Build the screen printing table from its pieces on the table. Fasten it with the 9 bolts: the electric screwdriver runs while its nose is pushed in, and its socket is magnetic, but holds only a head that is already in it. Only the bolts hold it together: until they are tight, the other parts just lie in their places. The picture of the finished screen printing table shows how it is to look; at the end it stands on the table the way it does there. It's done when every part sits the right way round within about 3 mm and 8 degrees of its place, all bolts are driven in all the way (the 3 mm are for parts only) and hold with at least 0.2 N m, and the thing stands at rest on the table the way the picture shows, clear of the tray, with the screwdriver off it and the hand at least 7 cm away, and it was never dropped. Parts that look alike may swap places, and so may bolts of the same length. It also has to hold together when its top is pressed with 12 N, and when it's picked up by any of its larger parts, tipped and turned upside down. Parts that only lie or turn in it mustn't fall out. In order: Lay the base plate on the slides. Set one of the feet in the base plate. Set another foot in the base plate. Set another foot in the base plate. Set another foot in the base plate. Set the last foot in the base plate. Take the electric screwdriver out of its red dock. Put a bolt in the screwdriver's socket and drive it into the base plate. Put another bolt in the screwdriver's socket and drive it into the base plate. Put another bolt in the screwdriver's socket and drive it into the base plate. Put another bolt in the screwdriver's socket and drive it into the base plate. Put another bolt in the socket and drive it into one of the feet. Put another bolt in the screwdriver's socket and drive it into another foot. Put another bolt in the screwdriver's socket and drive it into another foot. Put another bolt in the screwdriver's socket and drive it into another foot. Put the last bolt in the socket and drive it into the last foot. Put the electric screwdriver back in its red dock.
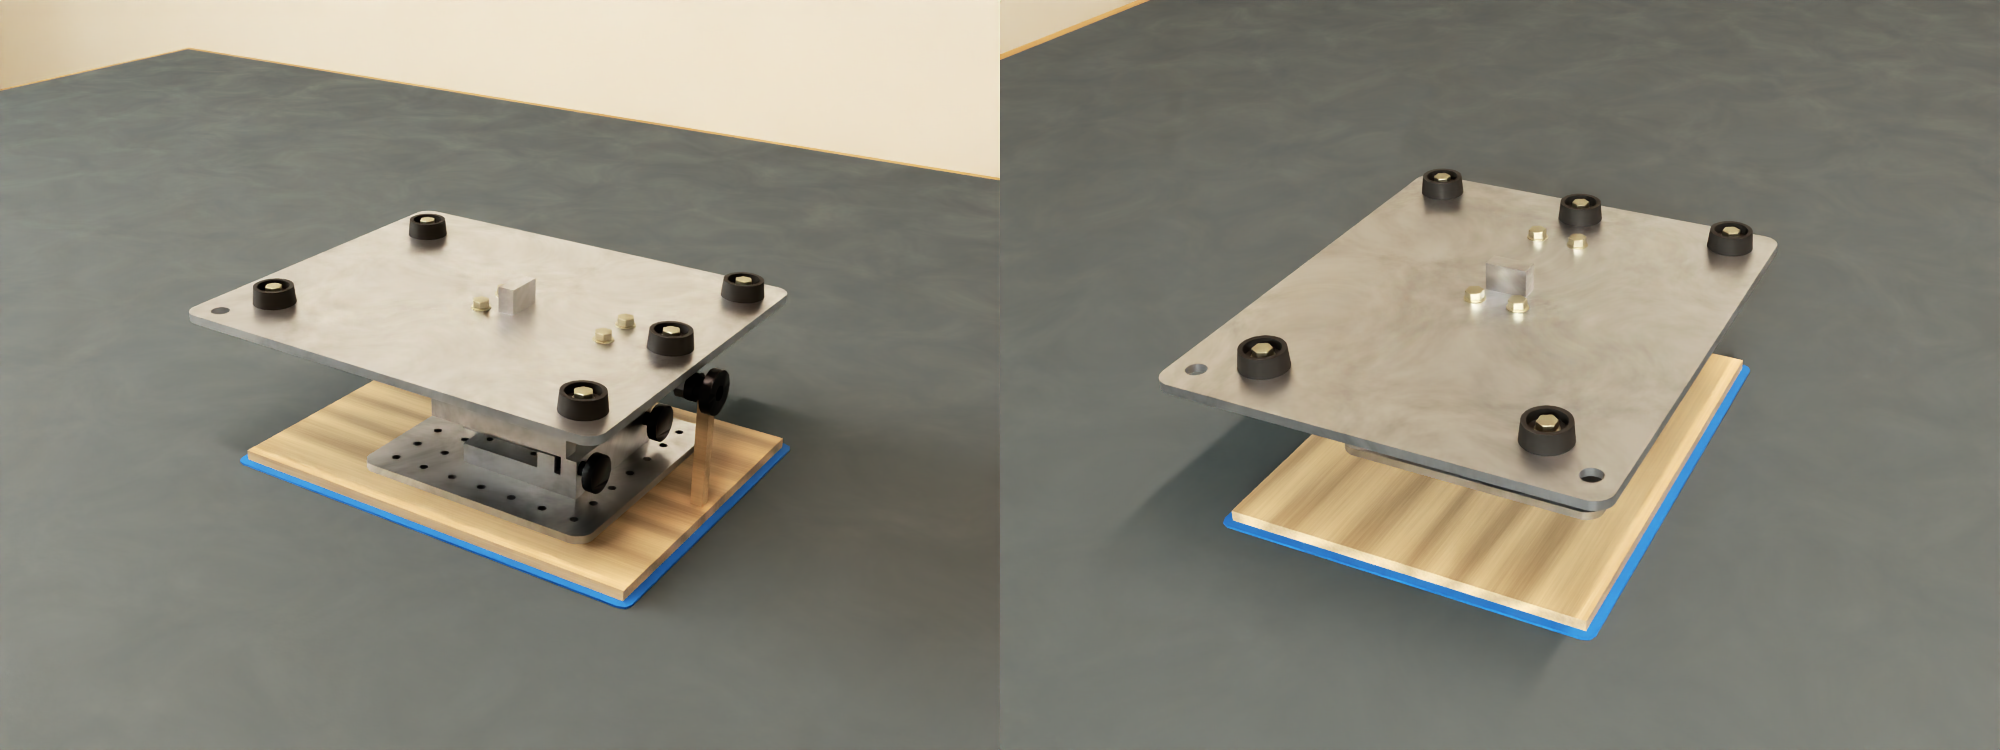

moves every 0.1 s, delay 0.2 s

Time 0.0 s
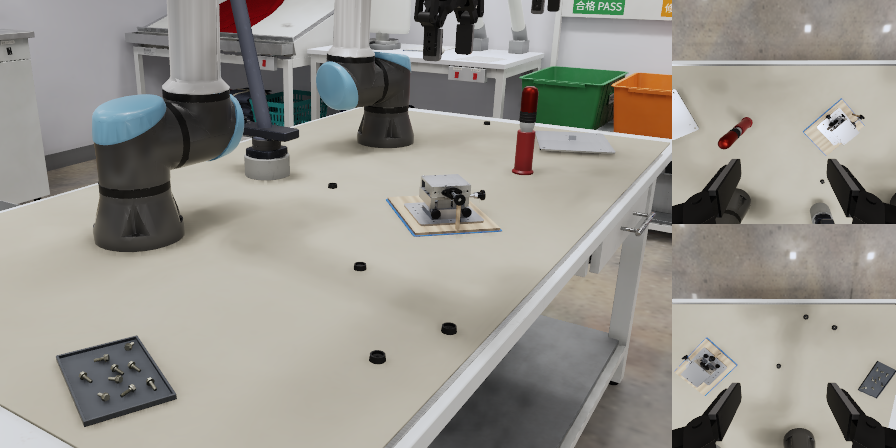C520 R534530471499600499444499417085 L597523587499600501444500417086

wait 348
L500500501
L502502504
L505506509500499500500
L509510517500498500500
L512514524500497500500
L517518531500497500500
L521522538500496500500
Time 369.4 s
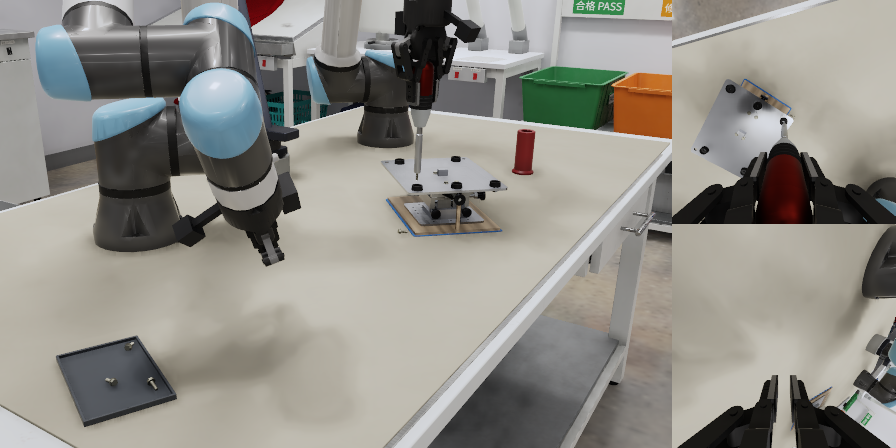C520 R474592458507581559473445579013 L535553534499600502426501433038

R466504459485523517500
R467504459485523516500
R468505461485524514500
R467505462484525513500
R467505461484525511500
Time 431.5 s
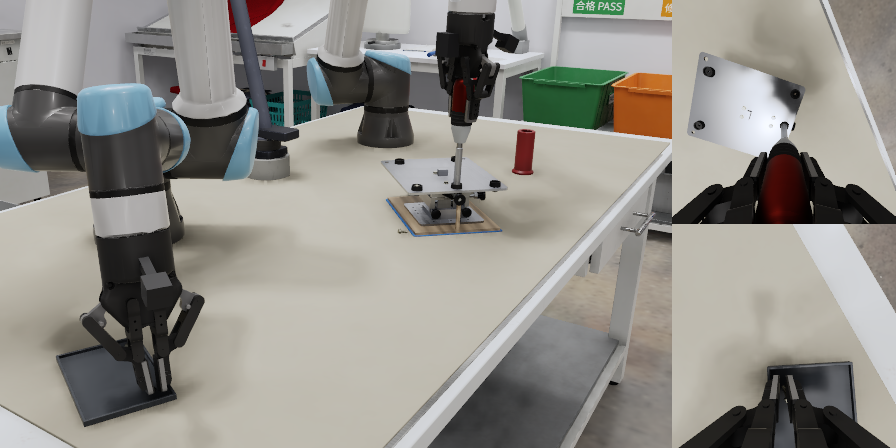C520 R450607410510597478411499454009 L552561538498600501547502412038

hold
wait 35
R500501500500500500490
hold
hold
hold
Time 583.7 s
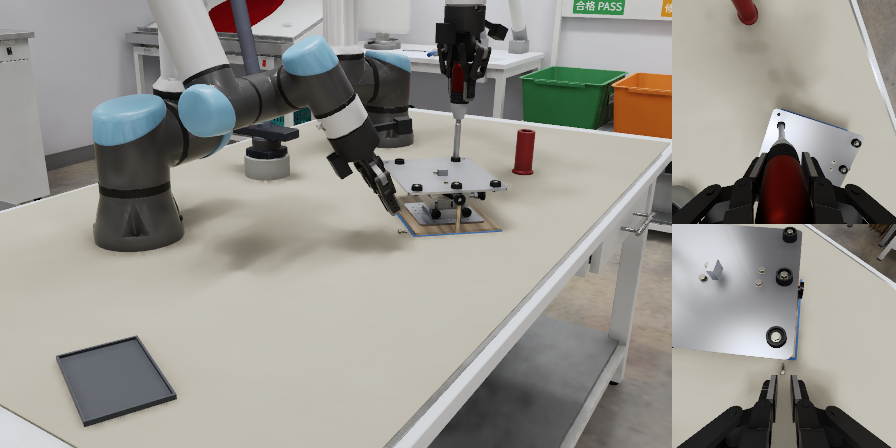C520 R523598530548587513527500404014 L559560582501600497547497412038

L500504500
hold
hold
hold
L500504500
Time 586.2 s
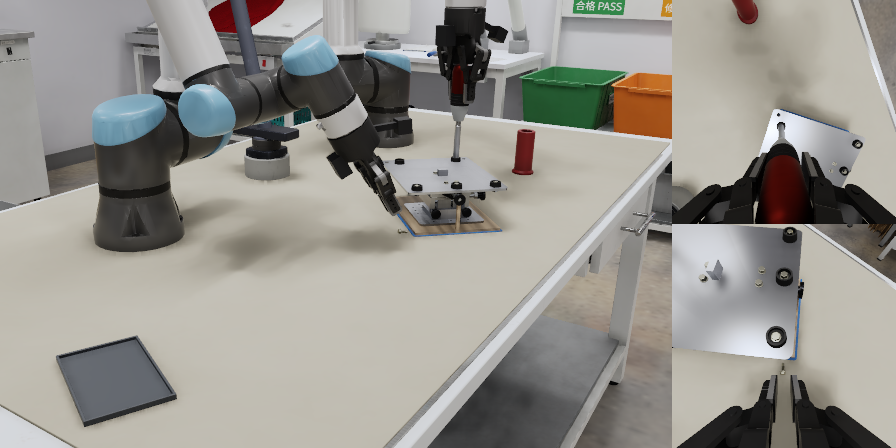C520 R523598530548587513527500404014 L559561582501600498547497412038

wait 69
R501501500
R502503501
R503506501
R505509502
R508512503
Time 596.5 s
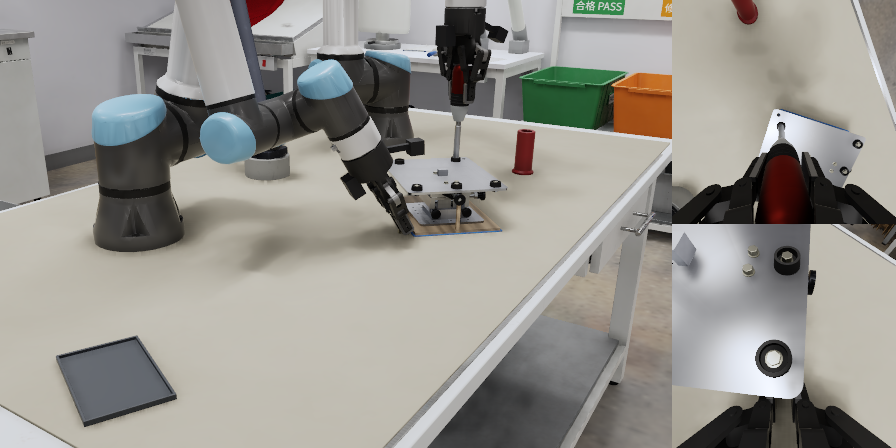C520 R529608532548587513527500404014 L559561582501600498547498412038

hold
hold
hold
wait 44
R500499500
R499497498
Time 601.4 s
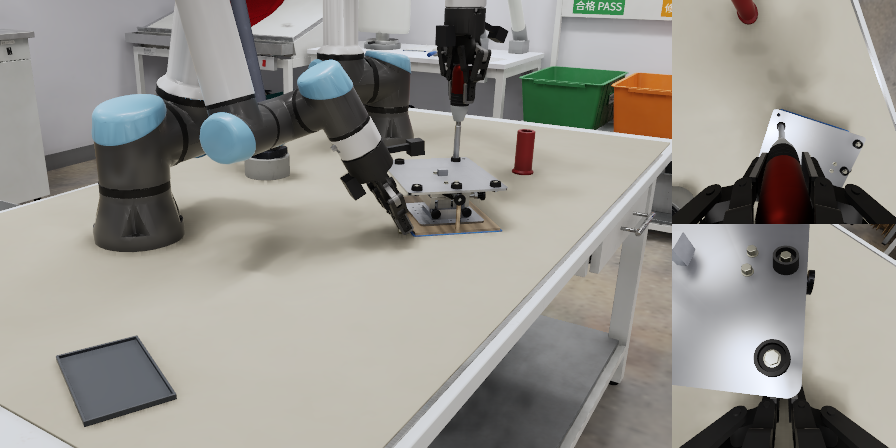C520 R529608532548587513527500404008 L559561582501600498547498412038

R498496495
R497496491
R496496486
R494496481
R493498478
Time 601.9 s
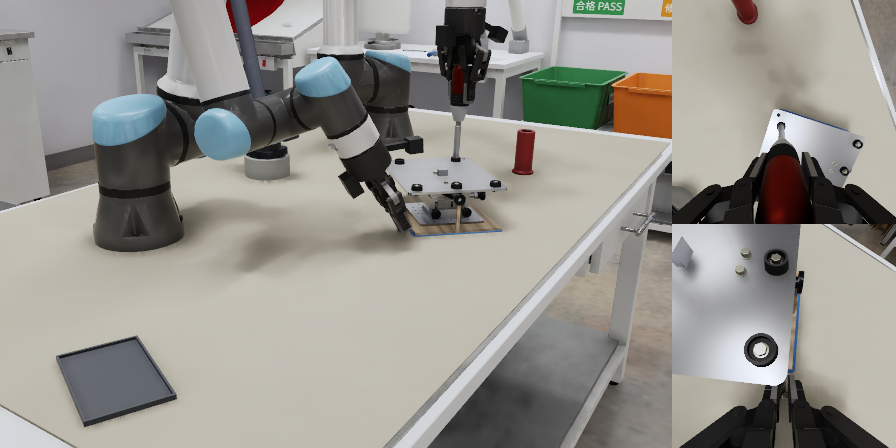C520 R527606528548587513527500404008 L559561582501600498547498412038

R493500477
R493502481
R494504485
R496505491
R498504496
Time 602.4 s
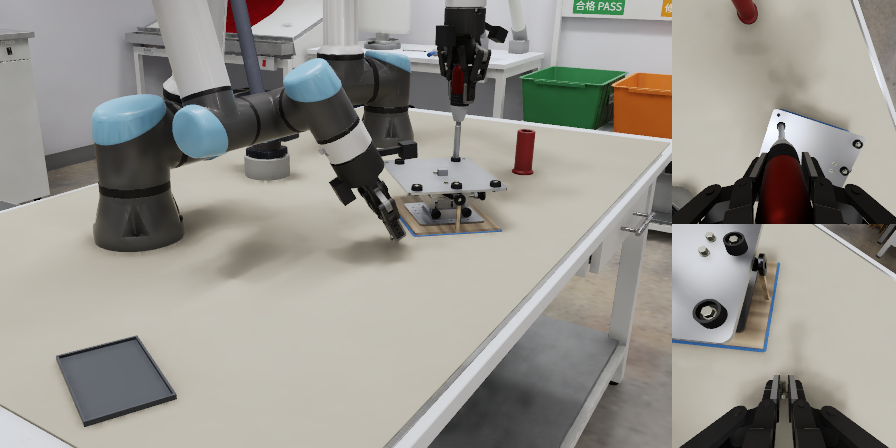C520 R523607517548587513527500404008 L559561582501600498547498412038

R500503499
R501502500
hold
R500500500500500500514
R500500500500500500507
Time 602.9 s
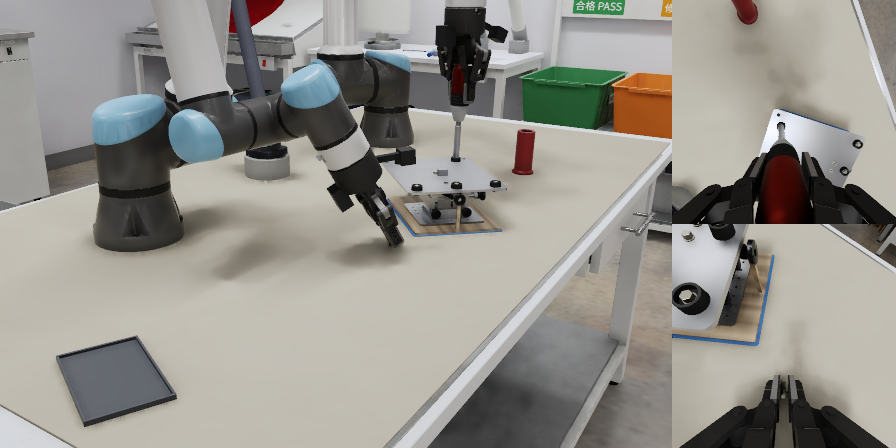C520 R523608516548587513527500404008 L559561582501600498547498412038

hold
hold
hold
R499498500
R498494499
R499489499499500503500
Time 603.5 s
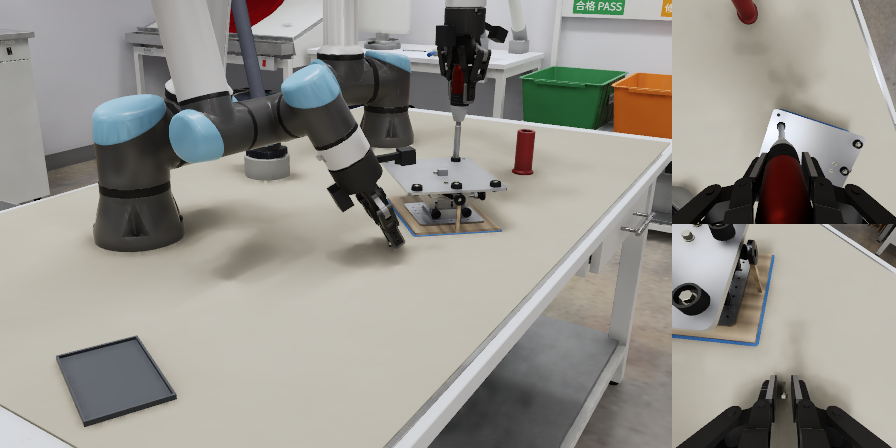C520 R523608516548587513527500404015 L559561582501600498547498412038

R500485500498500508503
R502483501496500515503
R503484501494500519494
R504487502493499521500
R505492502494499520500
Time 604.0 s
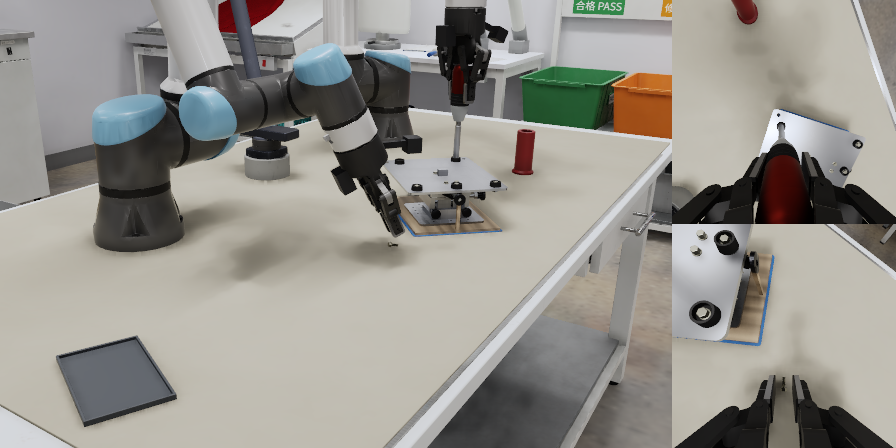C520 R524601516534594509527500404013 L559561582501600498547498412038

R504496501495500516500
R502499500497500511500
R501500500
hold
R500501501
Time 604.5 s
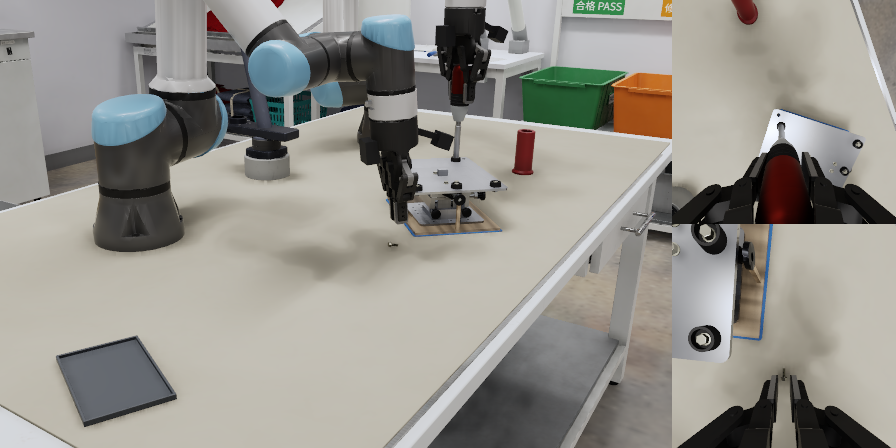C520 R525598517507600501528499404013 L559561582501600498547497412038

hold
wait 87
R500502500
R500505500
R500510500
R500514500
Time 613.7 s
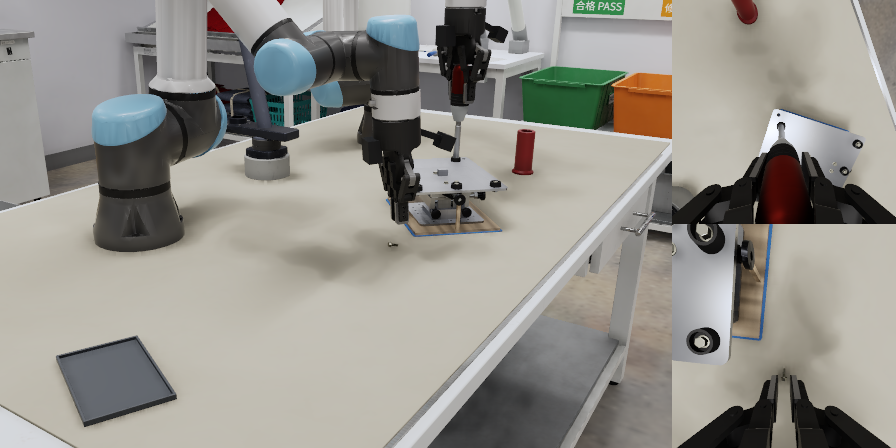C520 R525598517507600501528499404013 L559561582501600498547497412038

R500516500
R500516499
R500513499
R500510500
R501506501
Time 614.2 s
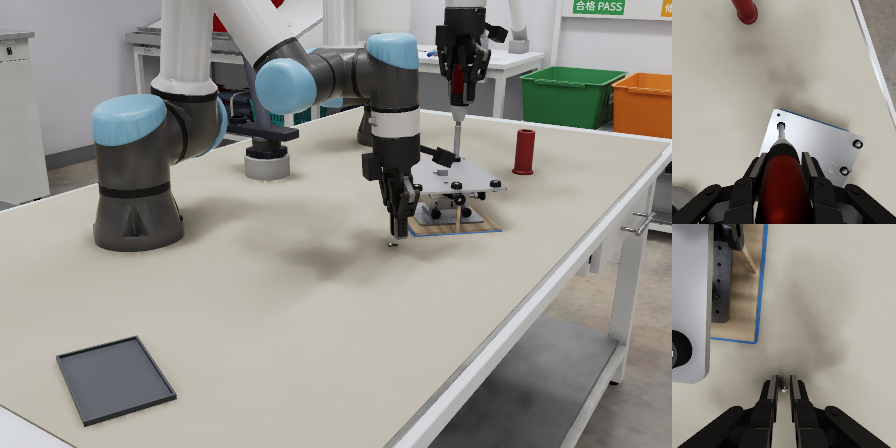C520 R525606517506600502528500404013 L559561582501600498547497412038

R500505501
hold
R500501500
hold
hold
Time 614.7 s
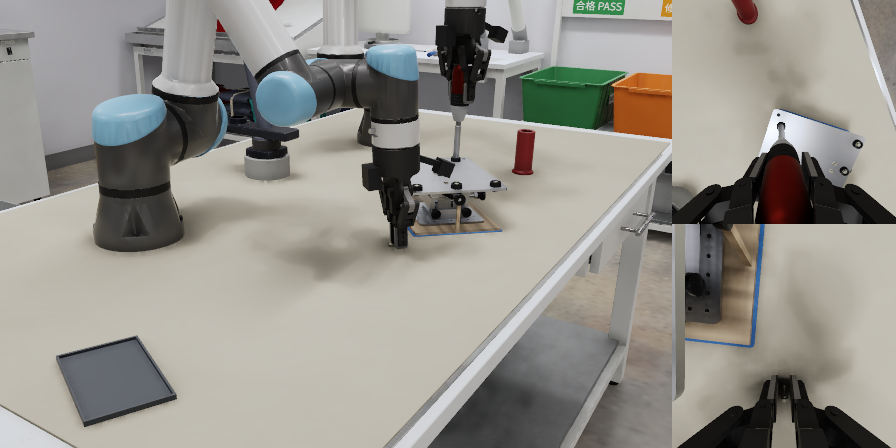C520 R525609517507600501528500404013 L559561582501600498547497412038

hold
hold
hold
hold
hold
hold
hold
hold
hold
R500500500
hold
hold
hold
hold
R500500500500500500487
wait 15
R500499500
R500496500
R500491500500501500500
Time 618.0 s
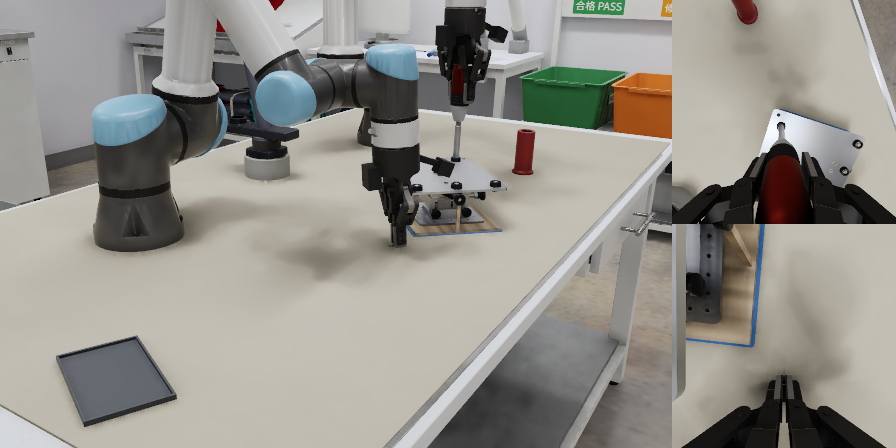C520 R525609517507600501528500404003 L559561582501600498547497412038

R500487500501502500500
R499484500503504500500 L500502500
R499482500506508501500 L500499500
R498483499510514501500 L500495500
R497487498514519501500 L500490500
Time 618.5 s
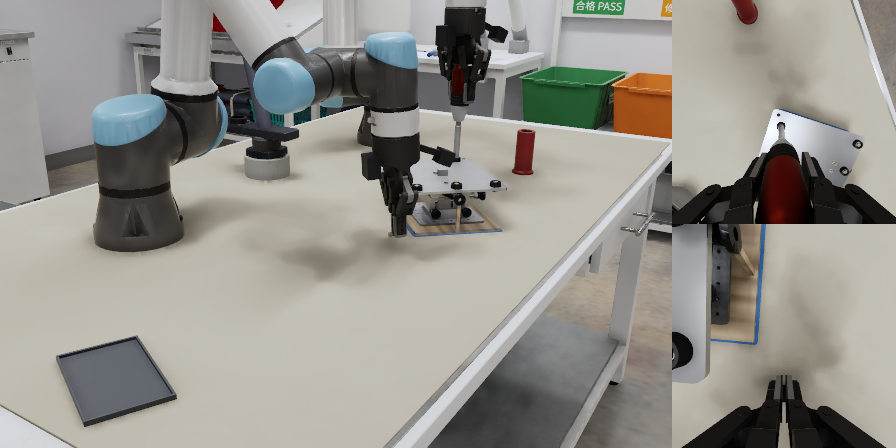C520 R525602517507600504523502403003 L559561582501600498547497412038

R497491498516522502500 L498484497
R497494498518523504500 L495479492
R496494498519524505500 L491480485
R495495498519524506500 L486484477
R495496498519523508500 L481488468
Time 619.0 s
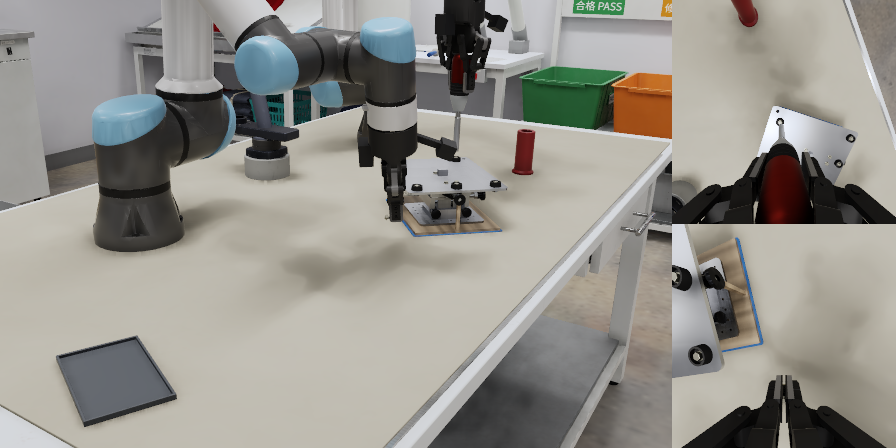C520 R523597516509596528485529405003 L558554580502600497547497412038

R496497498520522510500 L476491461
R496496498520522511500 L473494457
R496496498520521512500 L471497456
R496497498520520513500 L470499455
R497497498520519515500 L471500456
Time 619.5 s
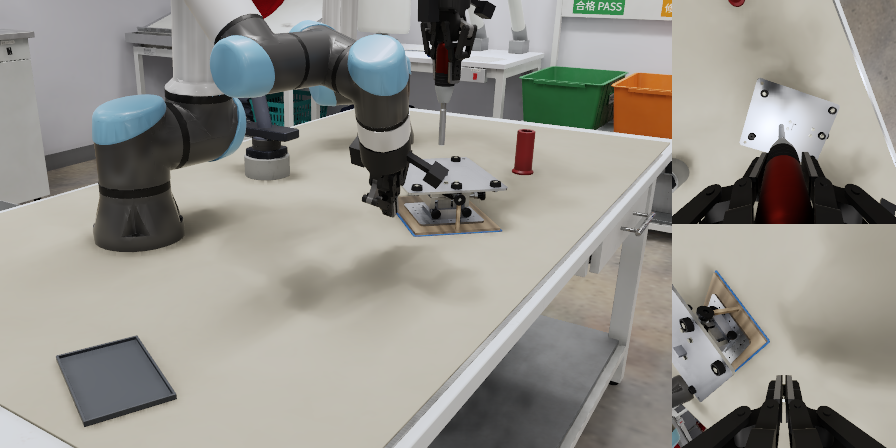C520 R521594516513583555443551436003 L546549561502600498547497412038

R496498498520517516500 L472501456
R496498497520516517500 L471501454
R496499497520515518500 L471502453500500501500
R496499497521514519500 L472503453
R496500498521513520500 L475504458
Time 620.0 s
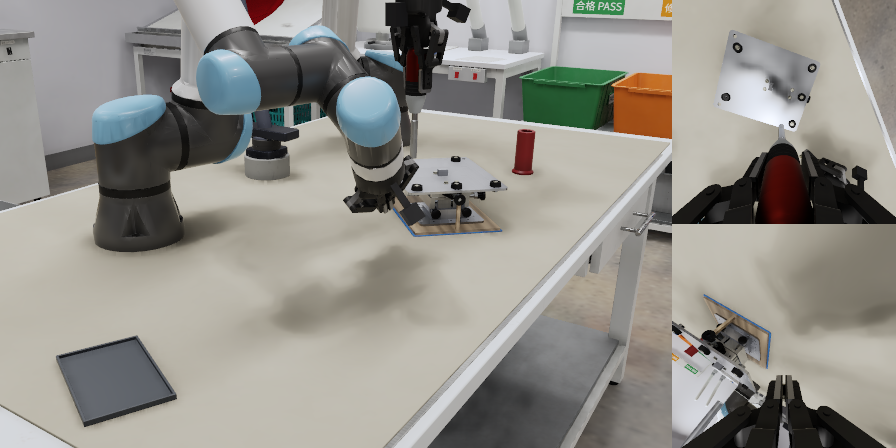C520 R519593514514562577413545480003 L530549536502600498547497412038

R496500498520511520500 L478504465
R496500498519509519500 L483503473
R497500498516507516500 L490502483
R498501498512505513500 L494500490
R499501499508503509500
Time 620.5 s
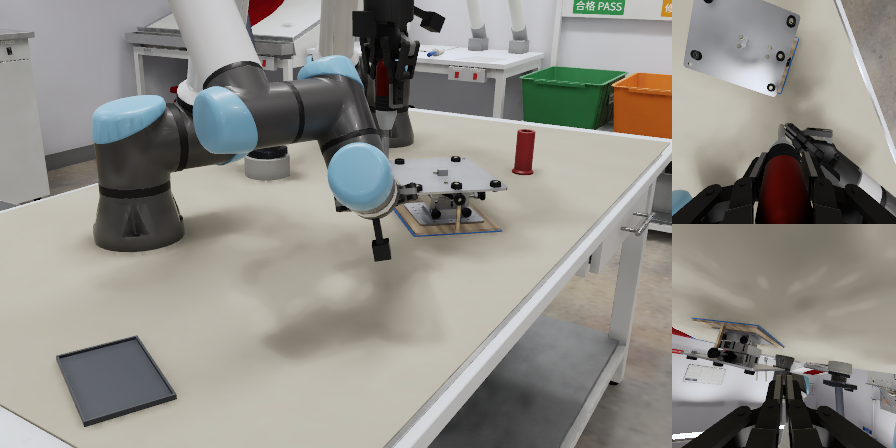C520 R517592514515537592401512511003 L518552517502600499547498412038

R499500499505501505500
hold
hold
hold
hold
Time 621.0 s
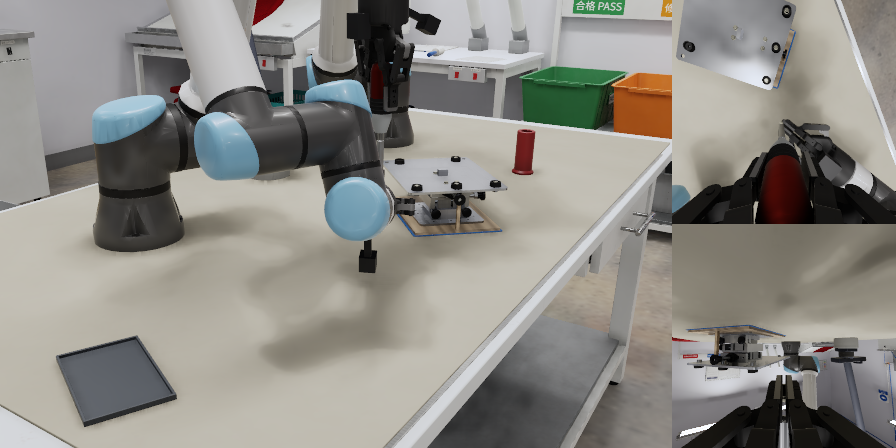C520 R516592513515528595401500516003 L517552516501600498547498412038

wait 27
L500500500
L500501499
L500504499
L500507500
L500508500
L499507500
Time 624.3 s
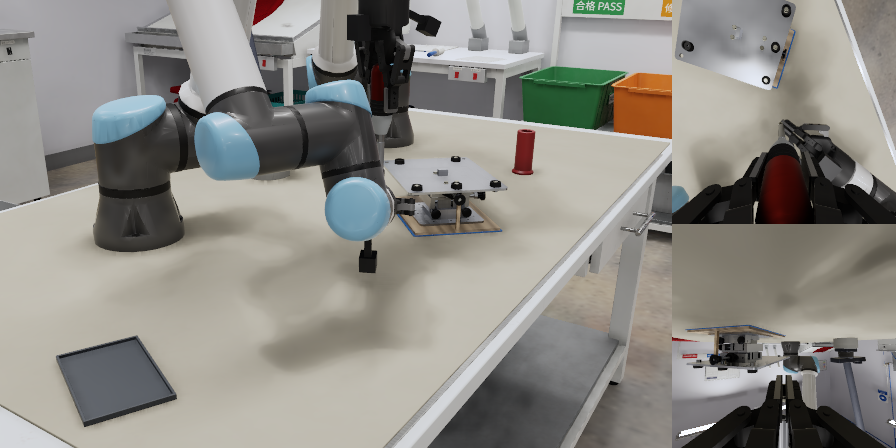C520 R516592513515528595401500516003 L517553515501600498547498412038

L499505500
L500503500
hold
hold
hold
